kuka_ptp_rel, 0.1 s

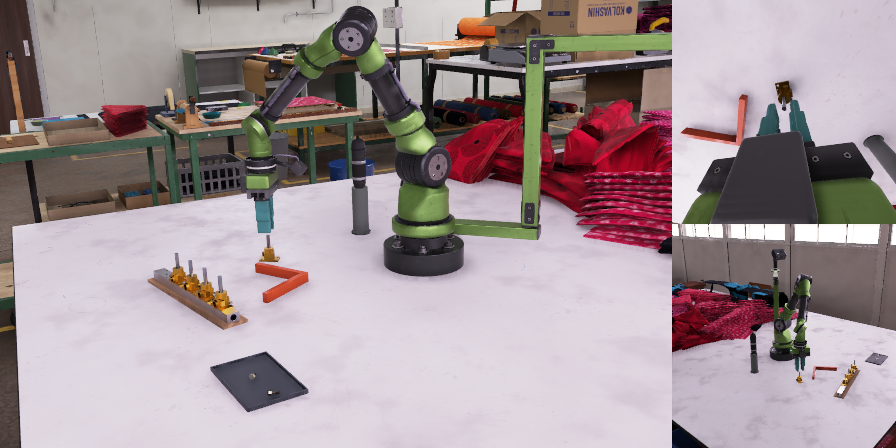R joints 31 26 -56 121 14 56 -42, 68 -337 80, 0 0 -100, -97 -23 0, 19. Camera 1451 399 540, -89 -36 -29, -37 93 -4

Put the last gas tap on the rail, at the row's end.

PTP_REL {A1 1.12, A2 1.08, A3 1.32, A4 0.38, A5 1.84, A6 -1.40, A7 -0.80}
